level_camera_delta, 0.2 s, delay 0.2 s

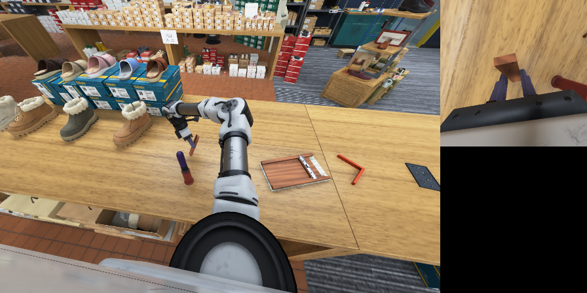R -153 612 530, 31 94 -15, 41 -27 -87, 27. Base. Head 9 50. Camera 689, 0 77 64, 100 0 0

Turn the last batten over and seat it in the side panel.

R498500499536515459473 B500500500
